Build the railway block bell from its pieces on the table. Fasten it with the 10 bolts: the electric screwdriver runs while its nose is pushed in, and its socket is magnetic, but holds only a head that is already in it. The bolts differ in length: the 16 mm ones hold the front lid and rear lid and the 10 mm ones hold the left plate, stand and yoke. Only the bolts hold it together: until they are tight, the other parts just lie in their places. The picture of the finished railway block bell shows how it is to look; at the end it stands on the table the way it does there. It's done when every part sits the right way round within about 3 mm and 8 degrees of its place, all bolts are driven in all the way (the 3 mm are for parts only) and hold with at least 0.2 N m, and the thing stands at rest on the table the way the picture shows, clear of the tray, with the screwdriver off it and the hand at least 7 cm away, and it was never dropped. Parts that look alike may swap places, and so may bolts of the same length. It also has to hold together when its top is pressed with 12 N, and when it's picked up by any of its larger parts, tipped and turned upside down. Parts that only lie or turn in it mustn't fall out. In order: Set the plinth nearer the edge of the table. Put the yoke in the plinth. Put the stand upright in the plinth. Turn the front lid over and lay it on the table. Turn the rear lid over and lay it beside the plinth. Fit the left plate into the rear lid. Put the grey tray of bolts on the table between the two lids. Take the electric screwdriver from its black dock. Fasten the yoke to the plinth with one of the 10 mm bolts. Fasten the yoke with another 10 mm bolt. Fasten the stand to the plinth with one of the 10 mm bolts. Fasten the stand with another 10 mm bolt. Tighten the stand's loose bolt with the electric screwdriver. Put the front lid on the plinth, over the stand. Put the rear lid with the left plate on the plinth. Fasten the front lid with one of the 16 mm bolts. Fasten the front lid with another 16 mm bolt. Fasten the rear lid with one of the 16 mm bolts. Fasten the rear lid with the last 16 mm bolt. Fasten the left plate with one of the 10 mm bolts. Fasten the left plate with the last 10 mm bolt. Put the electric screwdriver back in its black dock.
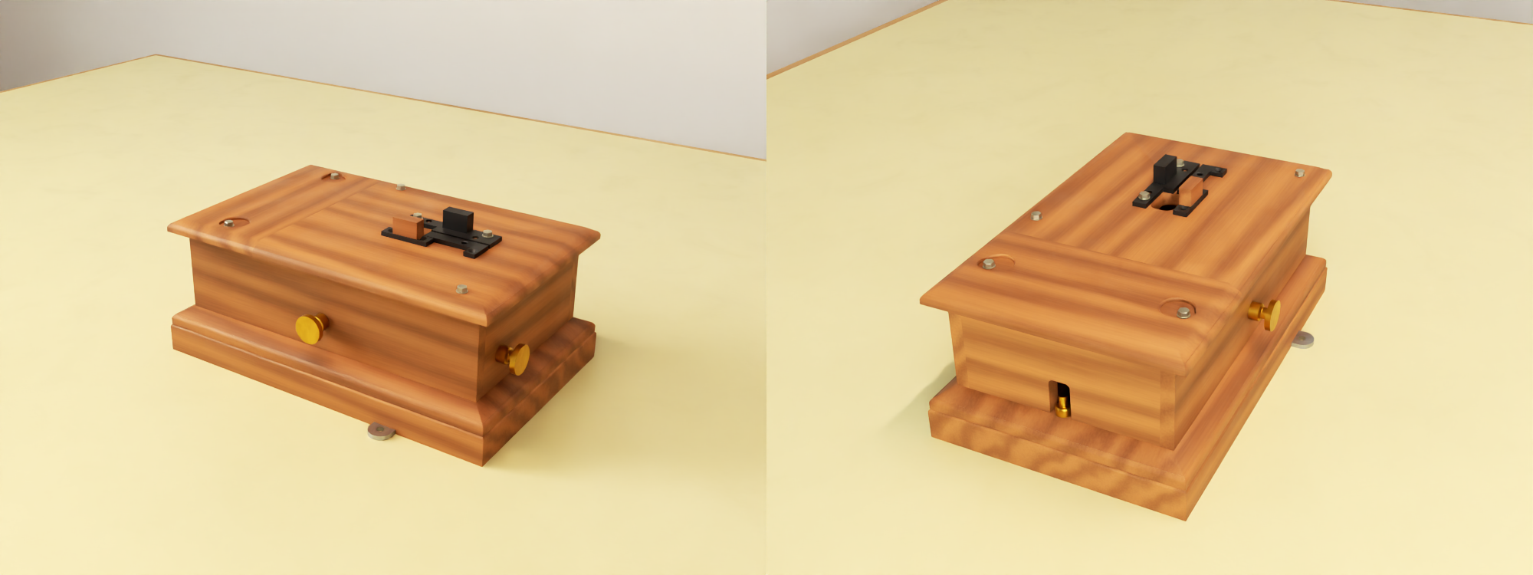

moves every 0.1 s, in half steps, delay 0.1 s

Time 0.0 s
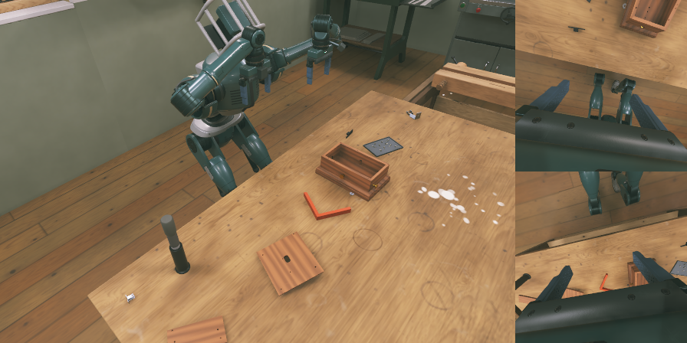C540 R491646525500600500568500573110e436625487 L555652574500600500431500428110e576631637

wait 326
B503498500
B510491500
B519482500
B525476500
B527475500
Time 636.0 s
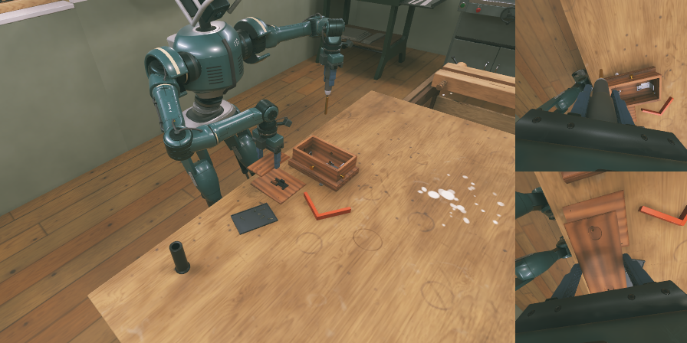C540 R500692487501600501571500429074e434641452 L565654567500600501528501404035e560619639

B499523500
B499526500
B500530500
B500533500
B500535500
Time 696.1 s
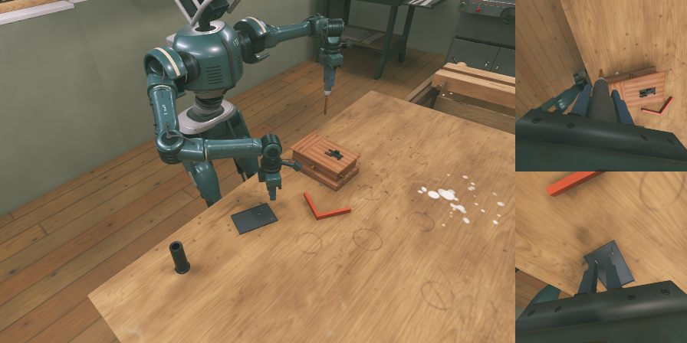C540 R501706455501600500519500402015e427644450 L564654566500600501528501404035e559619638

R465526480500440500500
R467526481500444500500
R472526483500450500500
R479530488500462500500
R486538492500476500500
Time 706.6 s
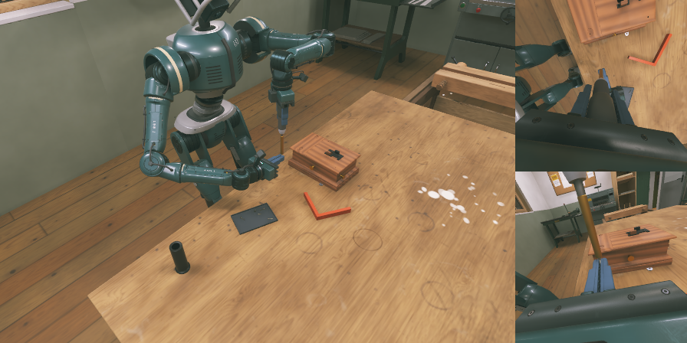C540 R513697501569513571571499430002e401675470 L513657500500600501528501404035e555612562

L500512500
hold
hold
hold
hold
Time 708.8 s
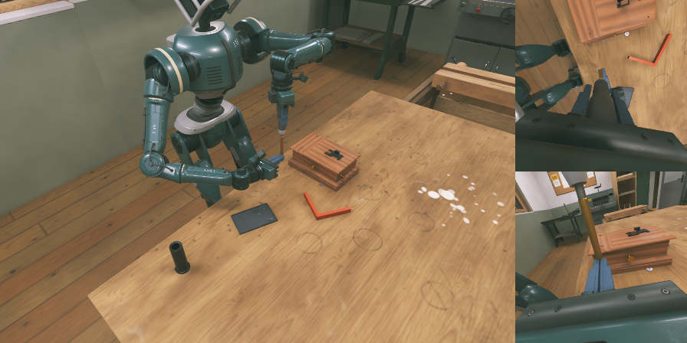C540 R513697501569513571572499430001e401676469 L513657500500600501528501404035e555611562

hold
hold
hold
hold
hold
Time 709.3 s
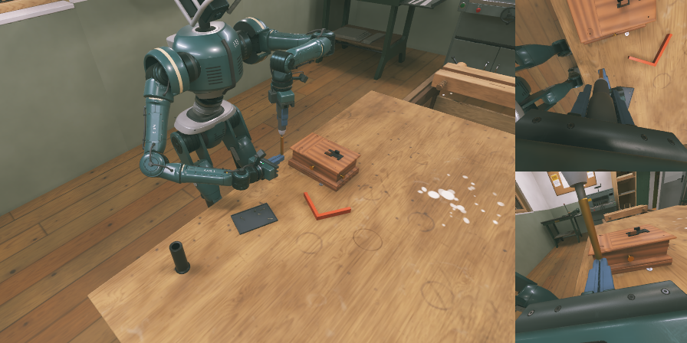C540 R513697501569513571572499430001e401676469 L513657500500600501528501404035e555611562

hold
hold
hold
hold
hold
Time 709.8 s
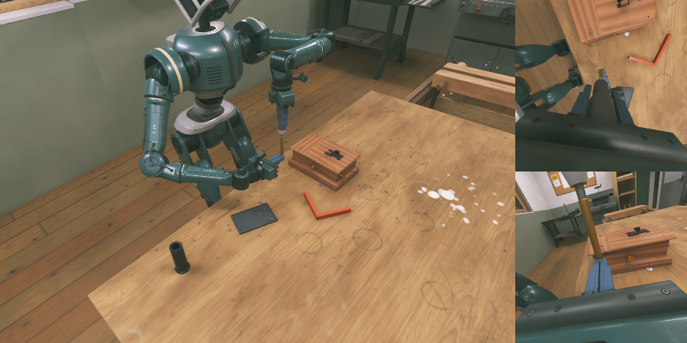C540 R513697501569513571572499430001e401676469 L513657500500600501528501404035e555612562

hold
R500500500500500500514
R500500500500500500508 L500496500
L500492500
L500490500
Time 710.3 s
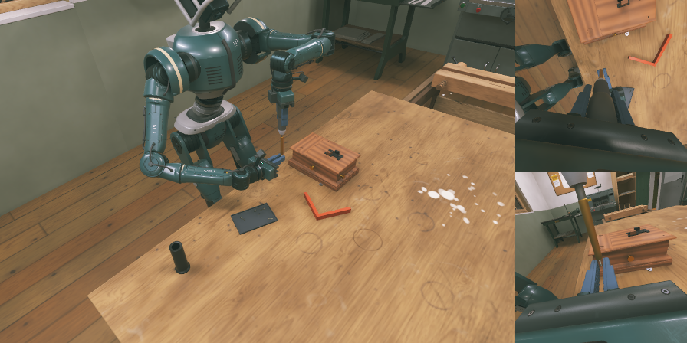C540 R513697501569513571571499430009e401676469 L513657500500600501528501404035e555611562

hold
hold
hold
R495500496 L503496503
R487498490 L509492509
R476498476494498499500 L520488520
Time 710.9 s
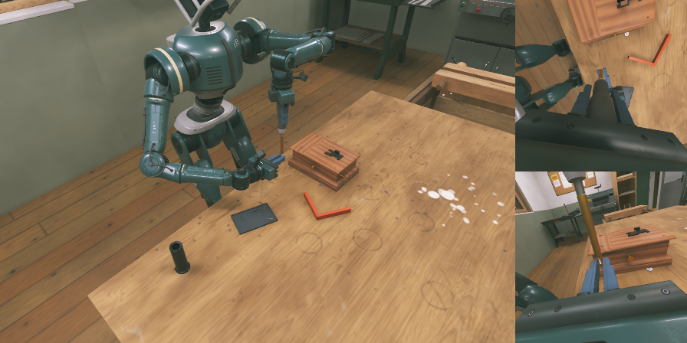C540 R513697501569513571572499430009e401676469 L513656501500600501528501404035e555611562

R465500462485496500503 L531488534
R463506457470490498500 L542494548
R466514458453486496504 L551502558
R469520457443484496500 L554506560
R470520456441482495500 L552506559
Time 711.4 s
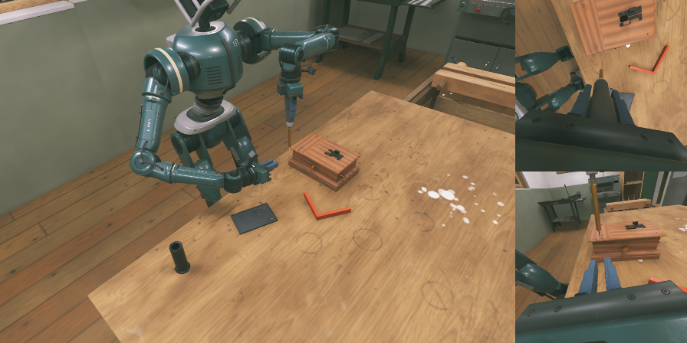C540 R504699490565530570576479439014e395667463 L524655512500600500528501404035e562612578

R469520453440480497500 L542512548
R468522455440478497500 L531520534
R469522453442472498500 L518524519
R466520454445466501505 L507520508
R467518452447464505500 L502510501
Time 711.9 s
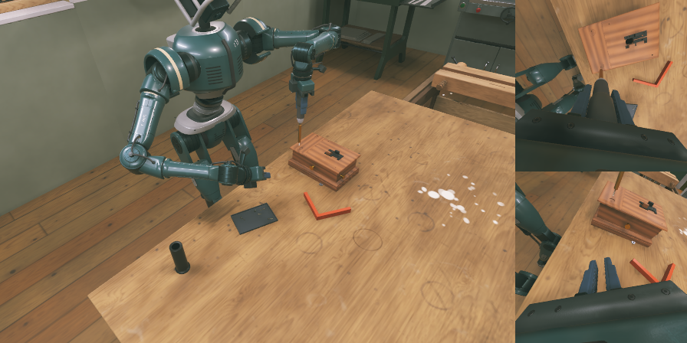C540 R496704479554560559584454470014e393660457 L532659521500600501528501404035e565615588

R467520452449464506500
R468520450449462506497
R468518450448460507500
R465518451453458512500
R463516450458456516500
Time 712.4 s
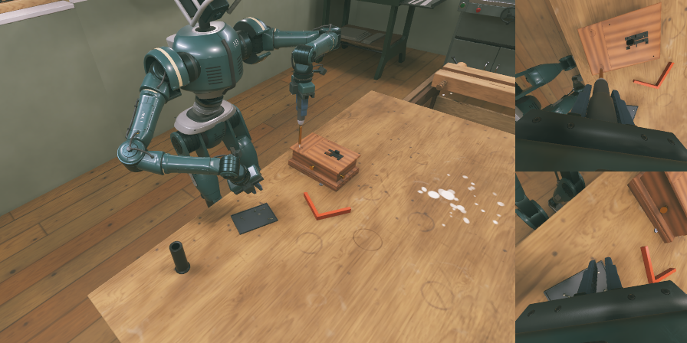C540 R488709466534586538587456523016e395653453 L532661521500600501528501404035e565616588

R465516451461454518500
R465514451463452518500
R468514455465454519500
R471512458468460518500
R477520468474468514500
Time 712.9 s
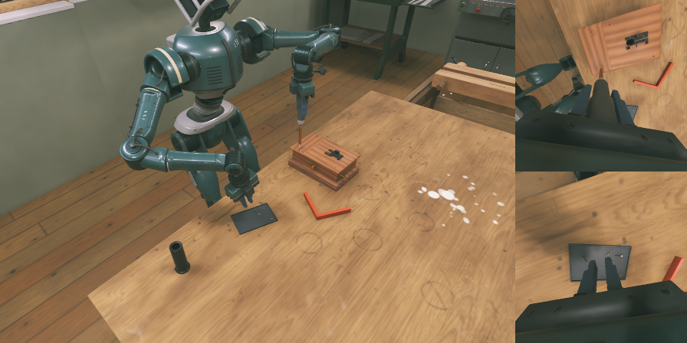C540 R479713453509599514571484568016e400649451 L532661521500600501528501404035e565616588

R484532477483480508500
R492534488491490505500
R497528497
R500514500
R500506500500500500500
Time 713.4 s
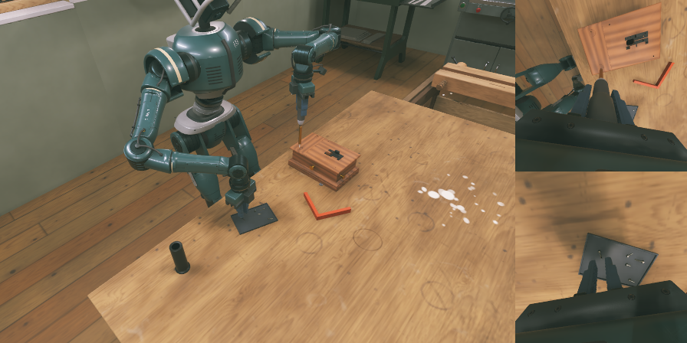C540 R475720448500600500559500581016e402650451 L532661521500600501528501404035e565616588

hold
hold
hold
hold
hold
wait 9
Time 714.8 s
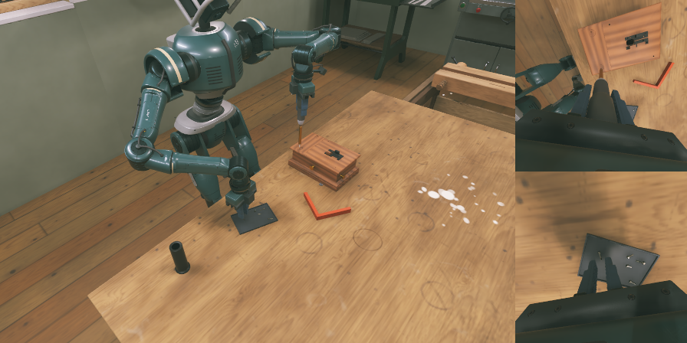C540 R476720448500600500559500581016e402650451 L532661521500600501528501404035e565616588

hold
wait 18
L500500500
L500504500
L499510502
L499510502
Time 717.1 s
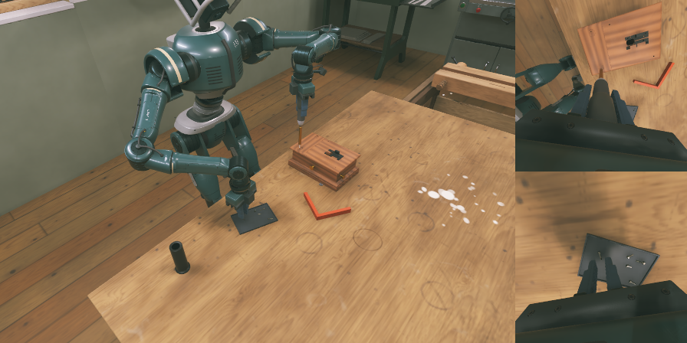C540 R476720448500600500559500581016e402650451 L532662521500600501528501404035e565616588

L500508500
L500504500
L500504500
hold
hold
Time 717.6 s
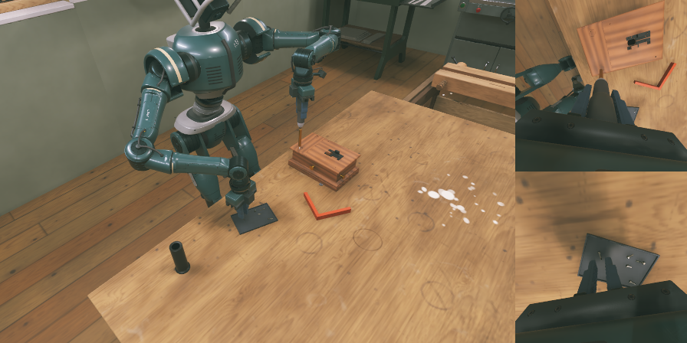C540 R476720448500600500559500581016e402650451 L532664522500600501528501404035e566617588

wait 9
L500500500
L500506500
L500514500
L500518500
L500520500
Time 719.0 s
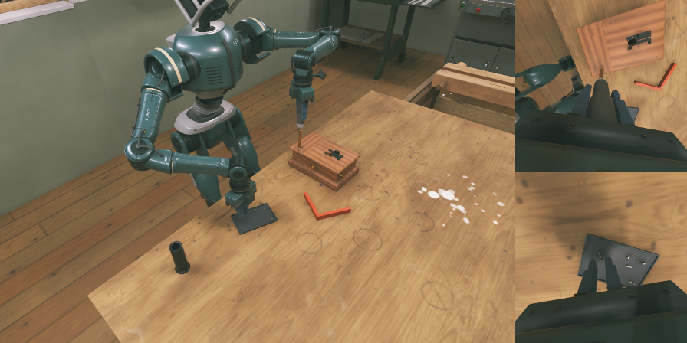C540 R476720448500600500559500581016e402650451 L532666522500600501528501404035e566618588

L500522500
hold
hold
hold
L500514500
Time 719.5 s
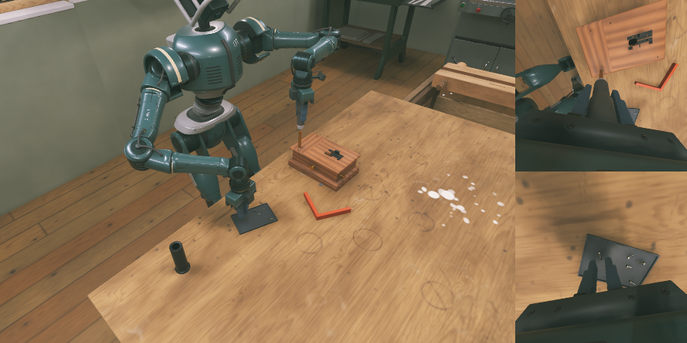C540 R475720448500600500559500581016e402650451 L532666522500600501528501404035e566619588

R500500500 L500512500
L500510500
hold
hold
hold
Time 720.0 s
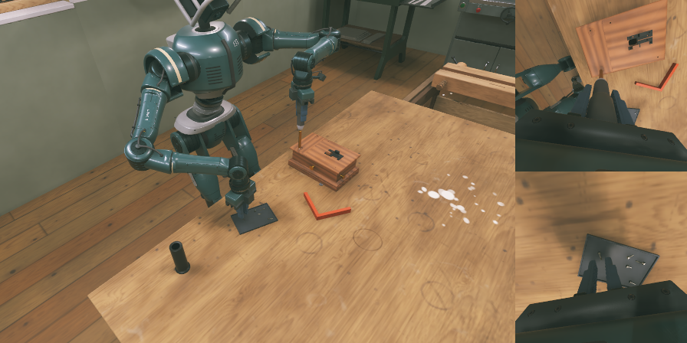C540 R475720448500600500559500581016e402650451 L532667521500600501528501404035e566619588

L500510500
hold
hold
L500510500
hold
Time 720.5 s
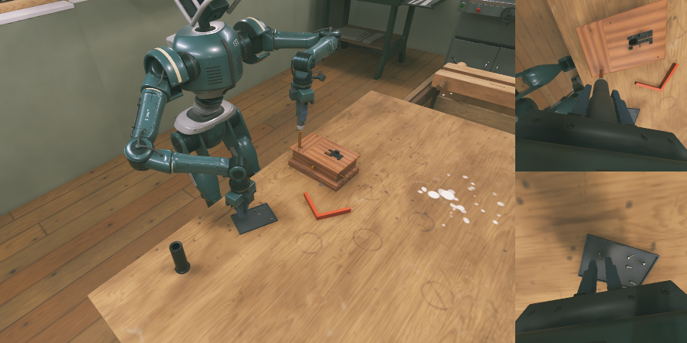C540 R475720448500600500559500581016e402650451 L532667521500600501528501404035e566619588

L500512500
hold
hold
L502510501
hold
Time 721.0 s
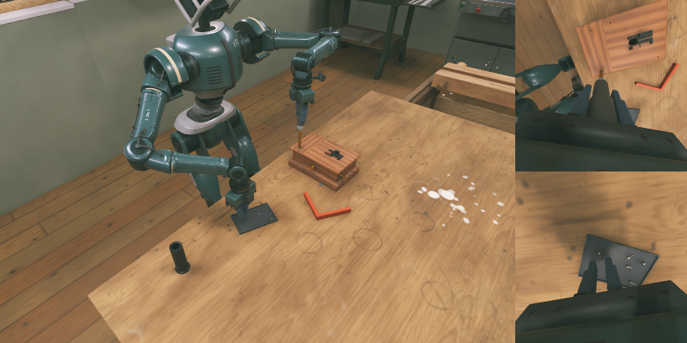C540 R475720448500600500559500581016e402650451 L532667521500600501528501404035e566619588

hold
L500510500
hold
L500512500
hold
